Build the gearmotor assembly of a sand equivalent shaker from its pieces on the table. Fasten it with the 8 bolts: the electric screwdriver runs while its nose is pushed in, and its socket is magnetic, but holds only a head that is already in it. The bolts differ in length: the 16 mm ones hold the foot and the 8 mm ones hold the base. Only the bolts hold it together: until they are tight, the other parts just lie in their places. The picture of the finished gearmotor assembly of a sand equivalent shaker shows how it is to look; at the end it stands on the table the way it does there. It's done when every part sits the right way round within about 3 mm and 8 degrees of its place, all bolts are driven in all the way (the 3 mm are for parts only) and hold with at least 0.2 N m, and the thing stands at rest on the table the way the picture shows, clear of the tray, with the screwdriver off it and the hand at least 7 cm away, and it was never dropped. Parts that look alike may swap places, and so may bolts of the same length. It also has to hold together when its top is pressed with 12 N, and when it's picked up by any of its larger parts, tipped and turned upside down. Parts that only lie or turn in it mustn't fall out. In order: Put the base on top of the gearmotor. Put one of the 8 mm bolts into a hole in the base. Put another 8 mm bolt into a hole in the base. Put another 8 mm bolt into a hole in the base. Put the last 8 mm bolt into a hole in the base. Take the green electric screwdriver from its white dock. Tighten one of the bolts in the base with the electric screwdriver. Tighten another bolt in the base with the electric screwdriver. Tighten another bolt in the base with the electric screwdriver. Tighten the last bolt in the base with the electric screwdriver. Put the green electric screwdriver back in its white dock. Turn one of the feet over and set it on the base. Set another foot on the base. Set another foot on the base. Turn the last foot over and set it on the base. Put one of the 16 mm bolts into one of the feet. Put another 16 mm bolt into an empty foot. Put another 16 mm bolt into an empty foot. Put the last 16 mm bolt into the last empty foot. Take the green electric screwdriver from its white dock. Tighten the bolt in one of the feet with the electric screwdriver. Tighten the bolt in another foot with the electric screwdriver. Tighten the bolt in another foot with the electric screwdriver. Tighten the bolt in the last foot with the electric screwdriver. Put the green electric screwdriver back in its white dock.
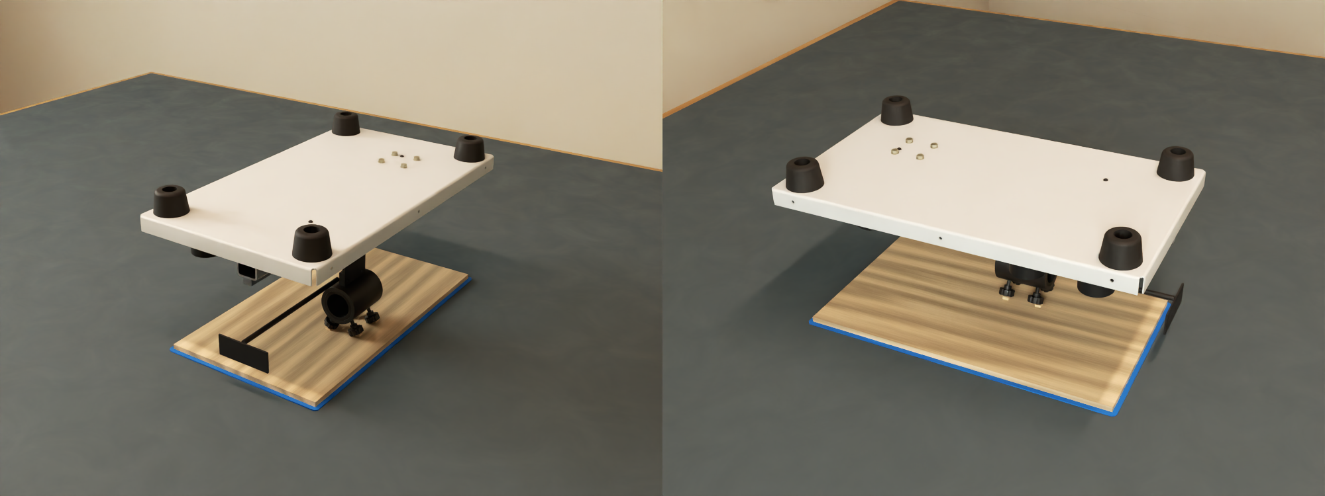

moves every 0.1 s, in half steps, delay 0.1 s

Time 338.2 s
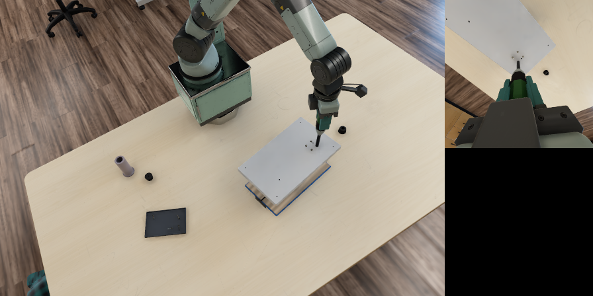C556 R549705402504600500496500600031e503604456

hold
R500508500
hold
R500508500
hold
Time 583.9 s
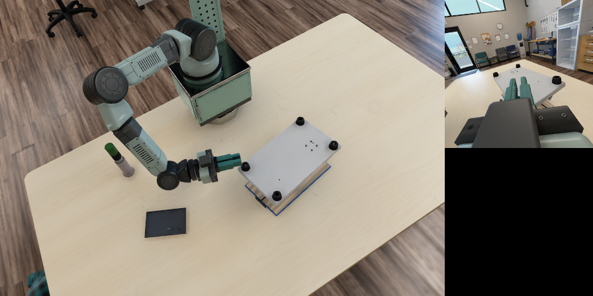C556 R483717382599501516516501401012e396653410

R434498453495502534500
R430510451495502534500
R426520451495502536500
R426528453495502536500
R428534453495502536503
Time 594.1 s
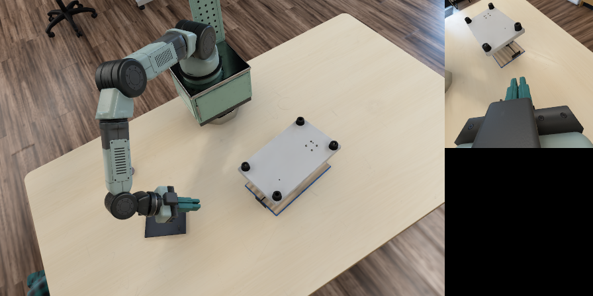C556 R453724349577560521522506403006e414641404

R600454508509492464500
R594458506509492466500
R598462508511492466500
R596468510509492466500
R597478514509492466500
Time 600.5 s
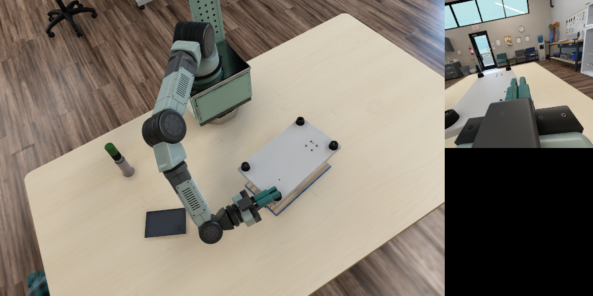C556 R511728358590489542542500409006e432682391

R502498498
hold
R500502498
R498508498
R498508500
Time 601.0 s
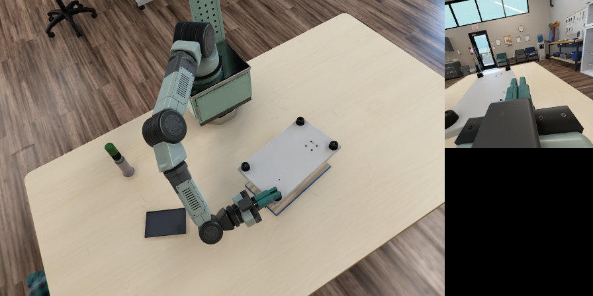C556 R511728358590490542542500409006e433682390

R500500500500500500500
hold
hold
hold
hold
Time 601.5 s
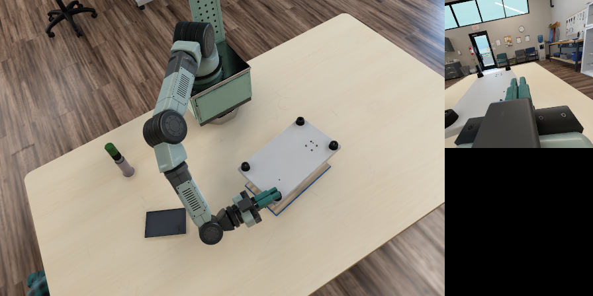C556 R511728358590489542542500409006e433682390

hold
hold
hold
hold
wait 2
R500498502
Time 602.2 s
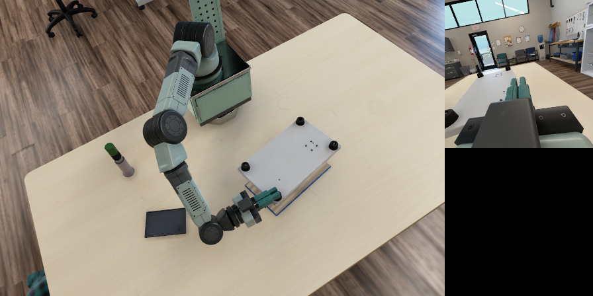C556 R511728358590489542542500409006e433682390

hold
R500498502
R500502502500500502500
R500506500
R498506500
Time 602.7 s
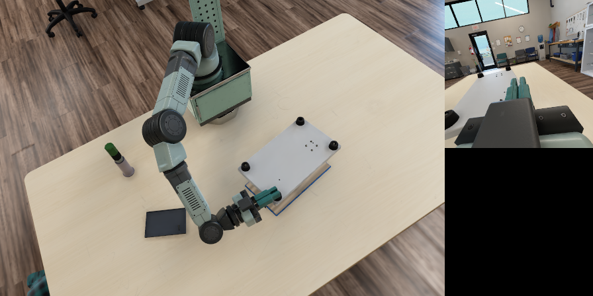C556 R511728358590490542542501409006e432681391

R500506500
hold
R500500500500500500500
hold
hold
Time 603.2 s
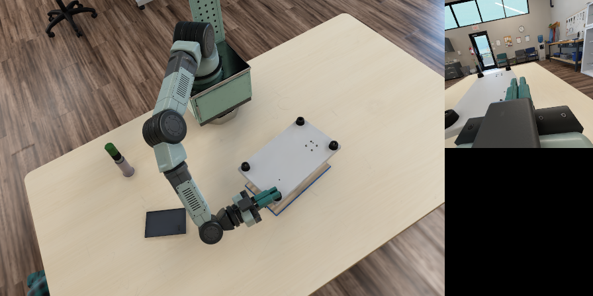C556 R511728358590489542542501409006e432682391

hold
hold
hold
hold
hold
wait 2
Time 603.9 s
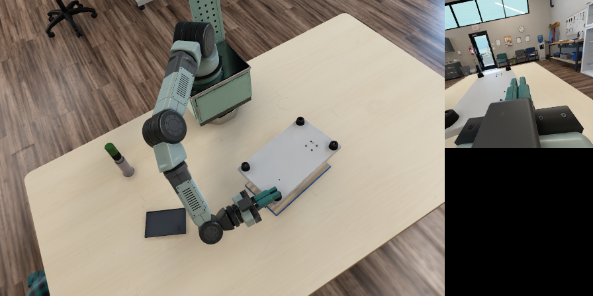C556 R511728358590489542542501409006e432682391

hold
R502498500
R502496500
hold
R500504500
R500508500
hold
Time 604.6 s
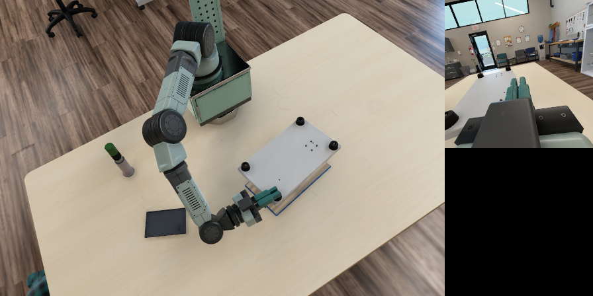C556 R512728358590489542542501409006e432682391

R500504500
hold
hold
hold
hold
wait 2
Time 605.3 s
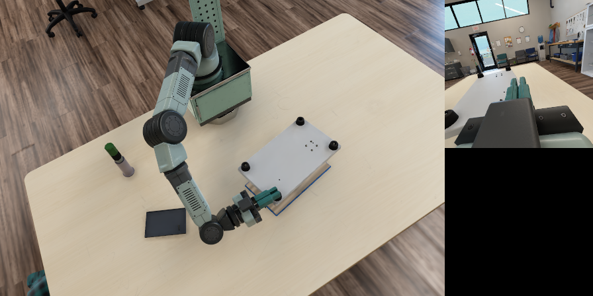C556 R512728358590489542542501409006e433682391

R500502500
R500500502
R498498502
hold
R500502500
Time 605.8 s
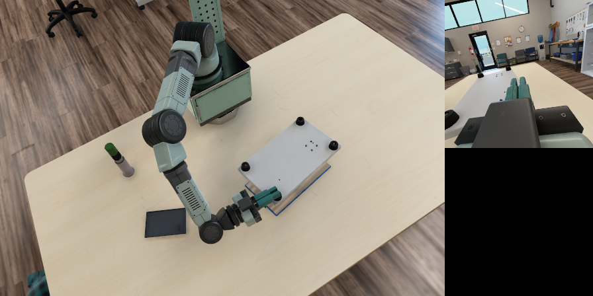C556 R511727358590489542542501409006e432682391

R500508502
R500508502
R500500500500500500500
R500500500500500502500
hold
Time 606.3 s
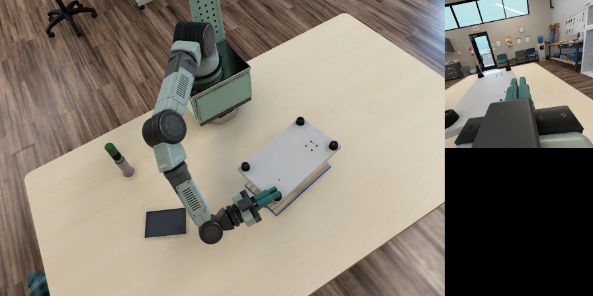C556 R511728358590489542542500409006e432682391

hold
hold
hold
hold
hold
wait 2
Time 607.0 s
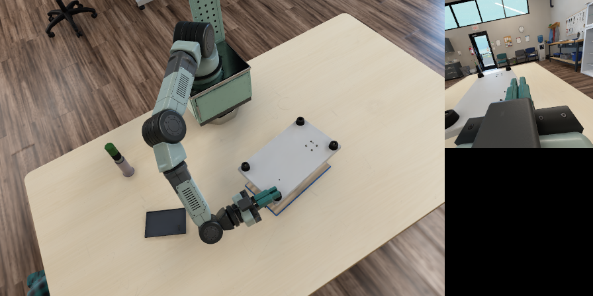C556 R511728358590489542542501409006e432682391

hold
R502498500500500502500
R502498498
hold
R500502500
R500506500
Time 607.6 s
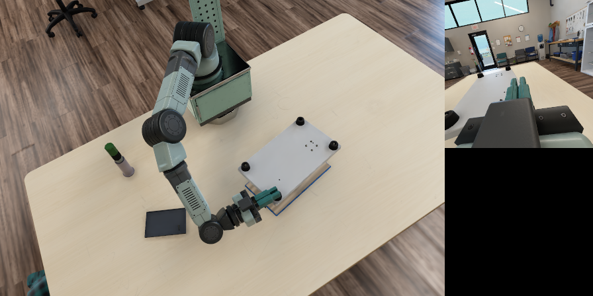C556 R511727358590490542542501409006e432681391

R500506500
R500506500
hold
R500500500500500500500
hold
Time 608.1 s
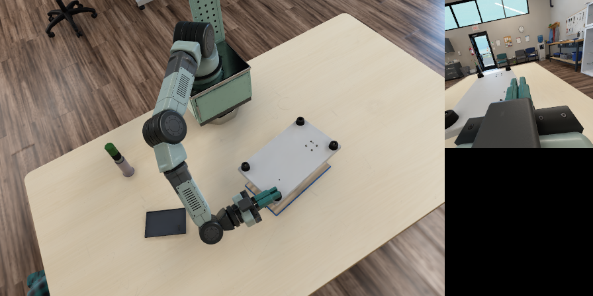C556 R511728358590489542542501409006e432682391

hold
hold
hold
hold
hold
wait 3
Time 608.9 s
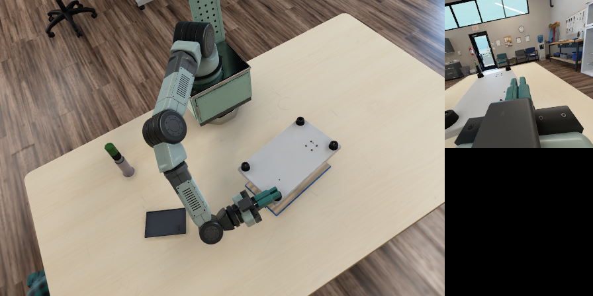C556 R511728358590489542542501409006e432682391

hold
R498502500
R498504500
R498504500498500502500
hold
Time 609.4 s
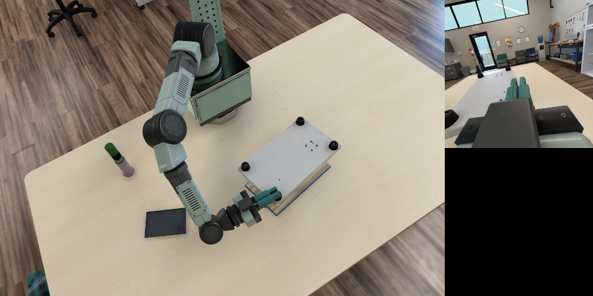C556 R511728358590489542542501409006e432682391

hold
hold
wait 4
R498502500
R498500500
R498498500
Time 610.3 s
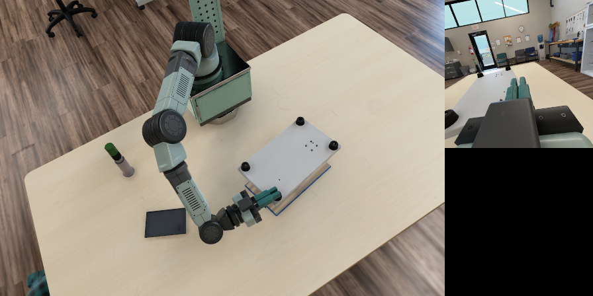C556 R511728358590490542542500409006e432682391

hold
R500502500
R498506500
R498508500
hold
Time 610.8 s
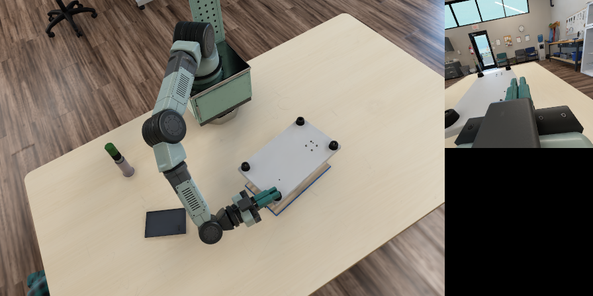C556 R511728358590489542542500409006e432682391

R500500500
R500500500500500502500
hold
hold
hold
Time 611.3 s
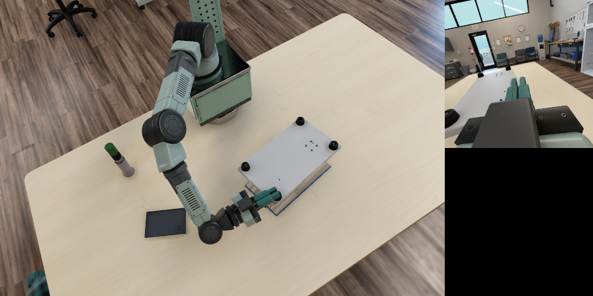C556 R511728358590490542542501409006e432682391

hold
hold
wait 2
R502500500
R504498502
R504496502
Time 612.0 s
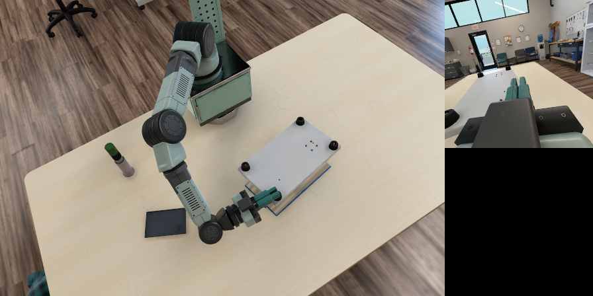C556 R511728358590490542542501409006e432682391

hold
R500500500
R500504500
R500506498
hold
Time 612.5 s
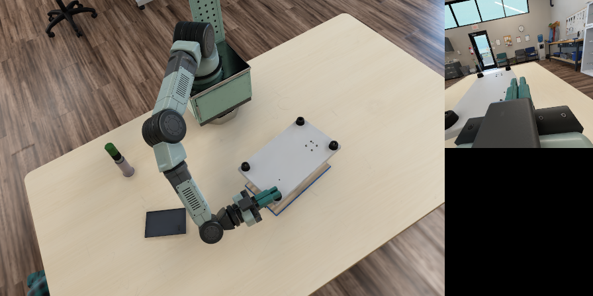C556 R512728358590490542542501409006e432681391

hold
hold
hold
hold
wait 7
R500496500
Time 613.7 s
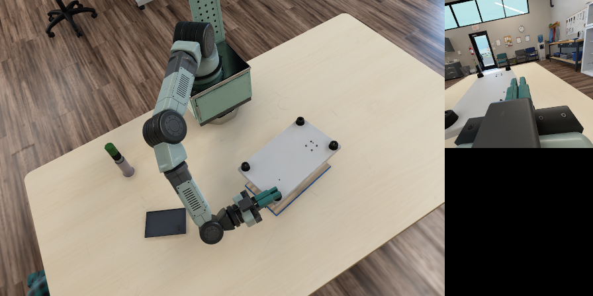C556 R512728358590489542542501409006e433682391

R500486500
R496464498500502502500
R486442497498502504500
R464438493496502512500
R435448487495504524500
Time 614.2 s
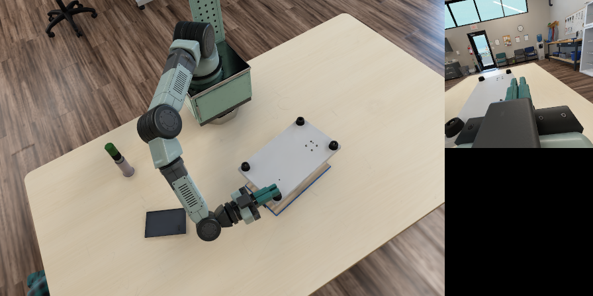C556 R510720357591491541541501409006e429674391

R411466481491508530500
R401482478491508534500
R403500480491508534500
R403510482491508534500
R399520486491508534500
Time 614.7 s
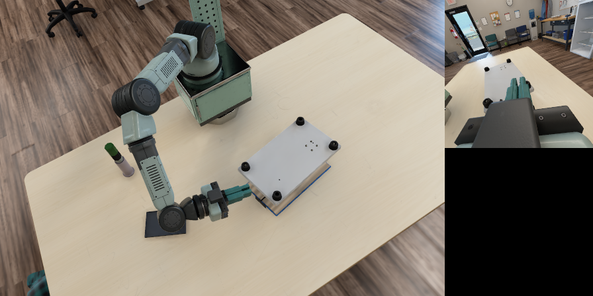C556 R488713353592520534534505406006e419654397

R401526488491508534500
R405534488491508534500
R405538488491508534500
R406542490491508536500
R406548494491508536500e498480510
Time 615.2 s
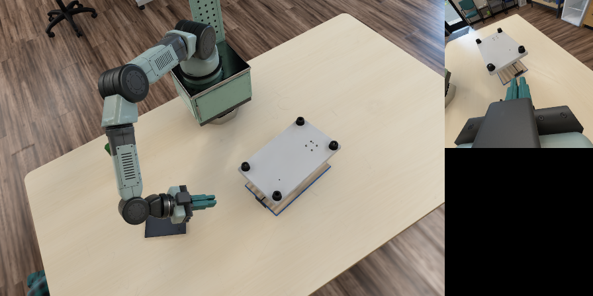C556 R461721349583551524524507403006e414645402

R406554496491508534500
R408558498491508534500
R412564497491510536500
R418572499489510536500
R430578501489508534500
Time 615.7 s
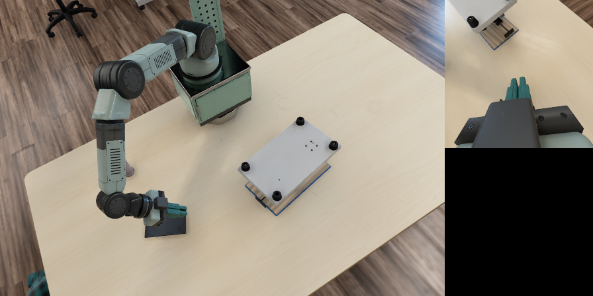C556 R435736348563577513514505401006e412642404

R442584500491508536500
R456586500493508532500
R472586501495506524500
R486572503497504514500
R496546500
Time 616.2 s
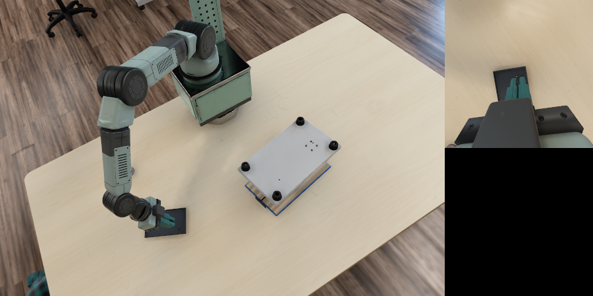C556 R421759348539592503506501400006e414647402

R500528500498500502500
R502520502
R502514502
R500512500
R498508500
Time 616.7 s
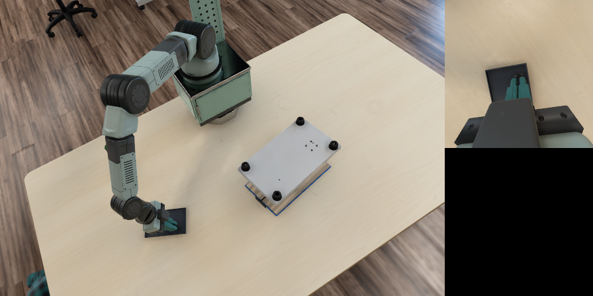C556 R421767348536593502506500400006e413652400

hold
hold
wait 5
R500500500500500500515
R500500500500500500508
hold
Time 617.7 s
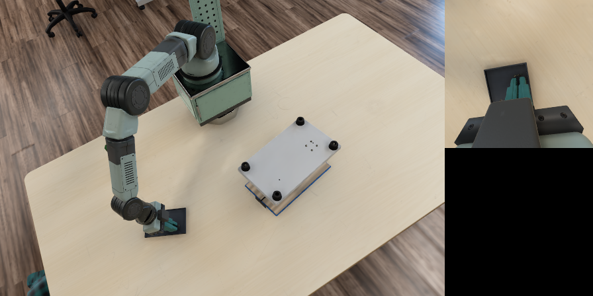C556 R420768348536593502506500400009e413653400

hold
hold
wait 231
R500496500
R500484500
R502474500500496502500
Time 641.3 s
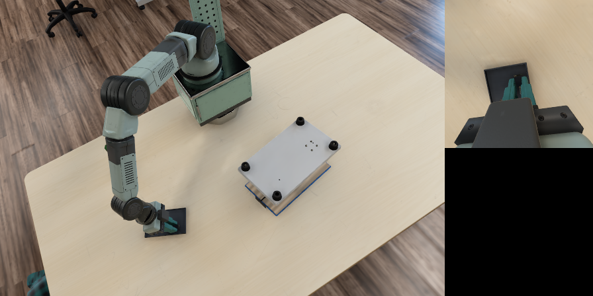C556 R420768348536593502506500400014e413652400

R504468500498488502500
R504472502496478504500
R504484506494470504500e514484499
R504494506492464506500
R502500504492464506500
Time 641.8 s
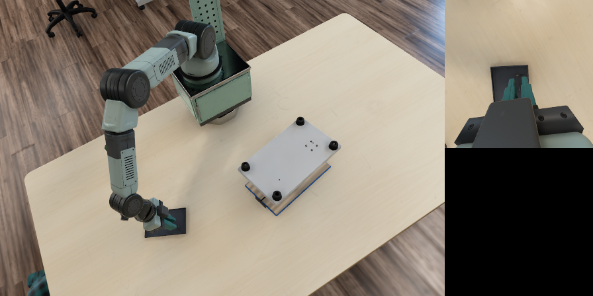C556 R421761349533594504521497402014e416647401

R504502502494462506500
R504502504494462506500
R504500506492464506500
R502500506492464506500
R502502506492464506500
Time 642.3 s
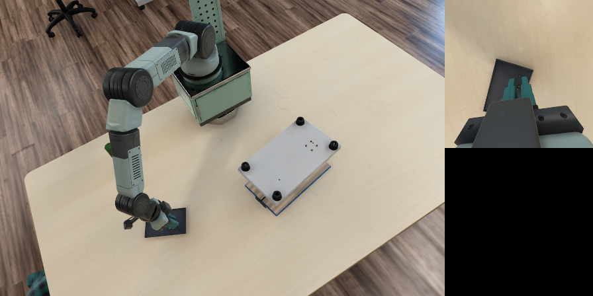C556 R422761350525596508554493416014e418645400

R502504506492462506500
R502504504492464506500
R502504504494464506500
R502502504494464506500e490498504
R504502502492462506500e478498509
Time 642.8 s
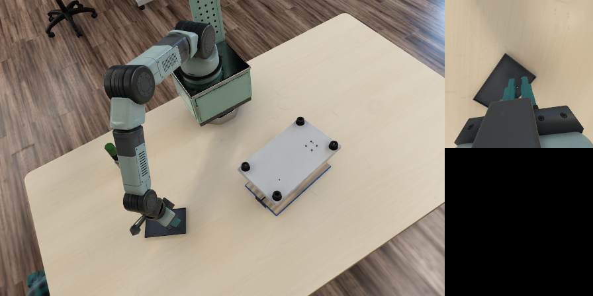C556 R423762351516598509580492440014e420644400

R502504504492464506500e478500511
R504504504492464506500e478502509
R502506504492464506500e478504509
R502506502492464506500e478506509
R502506502492462506500e478506509
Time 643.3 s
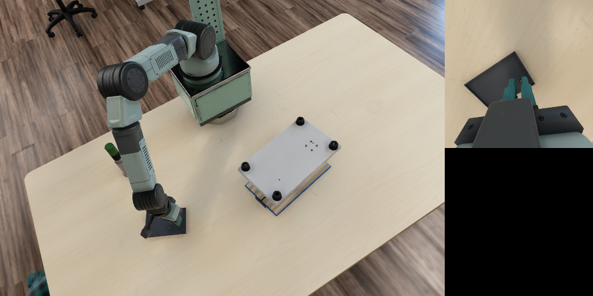C556 R423763352508600506596494472014e414644403

R500504502492464506500
R502506502494466506500e486504507
R500508500494468504500
R500510502496478502500
R500514502498488502500
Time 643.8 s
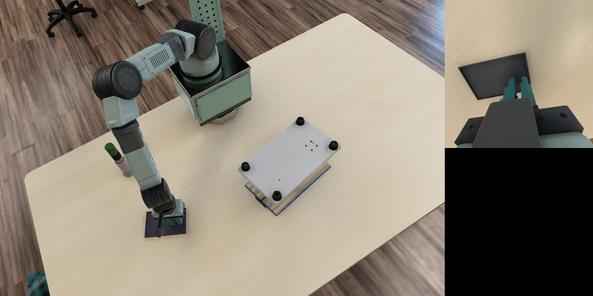C556 R424765353501600501600499506014e409645405

R500514500
hold
hold
hold
hold
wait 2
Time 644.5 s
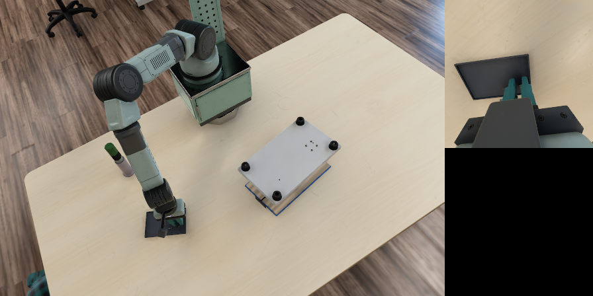C556 R424767353500600500599500511014e410646404

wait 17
R500502500
R500506500500496500500
R498510498500494500500
R498510498
R500510500
R500508500
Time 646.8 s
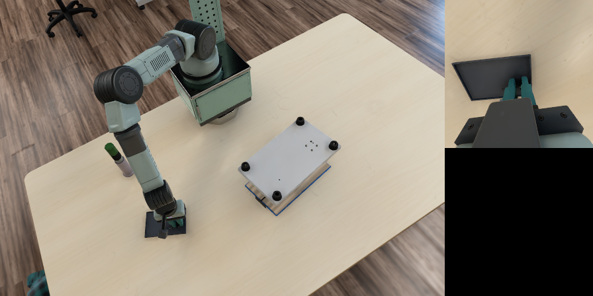C556 R423769353500600500599500513014e410648404

R500506500
R502504500
R502504500500500500486
hold
hold
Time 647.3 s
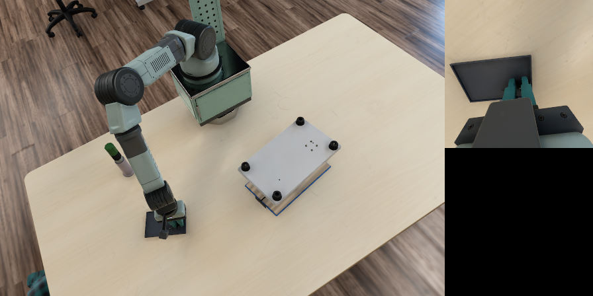C556 R423770353500600500599500513012e410649403

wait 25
R500504500500500500515
R500504500500500500507
hold
hold
hold
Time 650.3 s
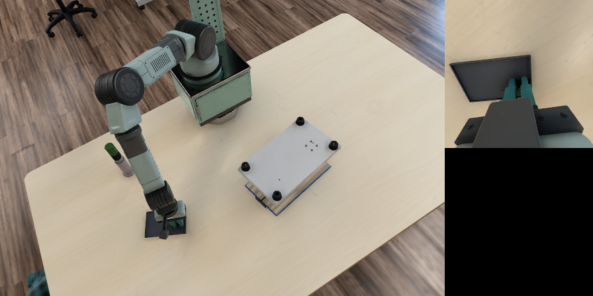C556 R424770352500600500599500513013e410649403

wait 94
R500502500
R500498500
R500496502500498500500
R498496502500496500500e486502507
R498498500500496500500
hold
